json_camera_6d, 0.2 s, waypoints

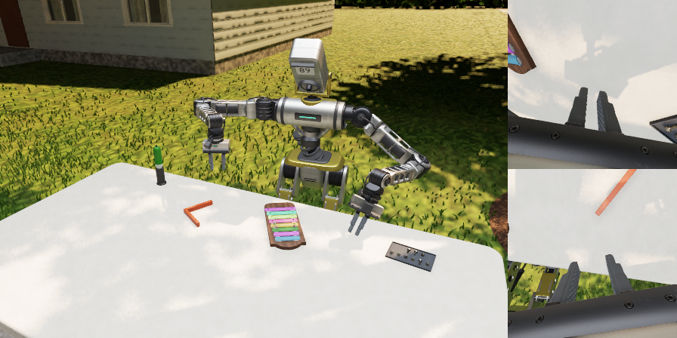R -156 -9 1611, 2 90 43, -100 -1 7, 40. L 361 222 1337, -41 91 10, 90 42 -12, 16. Base. Camera 835, -2 -90 -43
{"right": {"position": [-0.156, -0.009, 1.611], "rotation": [-0.067, 0.425, -0.903, -0.998, -0.010, 0.069], "gripper": 0.040}, "left": {"position": [0.361, 0.222, 1.337], "rotation": [0.148, -0.041, 0.988, 0.902, 0.416, -0.118], "gripper": 0.016}, "base": [0.000, 0.000, 0.000]}

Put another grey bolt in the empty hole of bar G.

{"right": {"position": [-0.156, -0.009, 1.610], "rotation": [-0.073, 0.431, -0.899, -0.997, -0.012, 0.075], "gripper": 0.040}, "left": {"position": [0.411, 0.230, 1.319], "rotation": [0.217, 0.125, 0.968, 0.873, 0.420, -0.250], "gripper": 0.016}, "base": [0.000, 0.000, 0.000]}
